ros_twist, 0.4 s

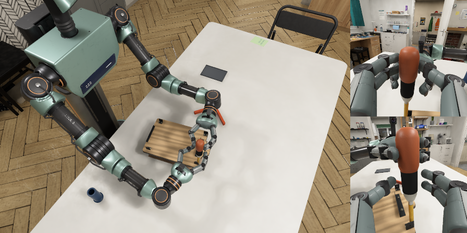R 666 -68 211, 13 99 -1, 99 -13 0, 44, tips 0 -31 145, 12 30 146, -12 30 146. L 668 -56 259, 22 -98 1, -98 -22 0, 27, tips 0 23 145, 12 -21 146, -12 -22 145. Base. Camera 831 -444 1088, -32 46 -83, 86 51 -5

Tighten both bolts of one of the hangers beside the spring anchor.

right_twist: {linear: {x: -0.002, y: 0.000, z: 0.011}, angular: {x: 0.00, y: 0.01, z: -0.11}}
right_gripper: {position: 0.044}
right_thumb: {thumb_x: 0.000, thumb_y: 0.000, thumb_z: 0.000}
right_index: {index_x: 0.000, index_y: 0.000, index_z: 0.000}
right_middle: {middle_x: 0.000, middle_y: 0.000, middle_z: 0.000}
left_twist: {linear: {x: 0.002, y: 0.000, z: 0.012}, angular: {x: 0.00, y: 0.00, z: -0.11}}
left_gripper: {position: 0.013}
left_thumb: {thumb_x: 0.000, thumb_y: 0.000, thumb_z: 0.000}
left_index: {index_x: 0.000, index_y: 0.000, index_z: 0.000}
left_middle: {middle_x: 0.000, middle_y: 0.000, middle_z: 0.000}
cmd_vel: {linear: {x: 0.000, y: 0.000}, angular: {z: 0.000}}
